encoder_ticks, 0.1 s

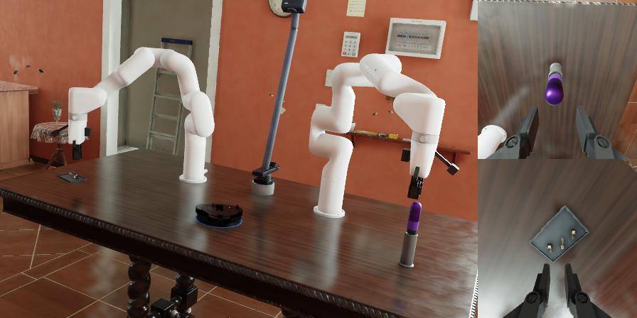R joints -36 16 -10 117 4 48 10, 418 -697 114, 0 0 -100, -85 -53 -1, 21. L joints 11 2 -60 112 2 67 -138, 384 682 252, 0 -1 -100, 100 3 0, 52. Camera 1949 877 649, -86 -45 -23, -48 88 9
1637,2233,1932,3375,2093,2589,2157,21,2178,2071,1367,3319,2070,2814,480,52

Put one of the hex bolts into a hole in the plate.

1594,2263,1965,3359,2086,2575,2151,21,2178,2071,1367,3319,2071,2815,480,52
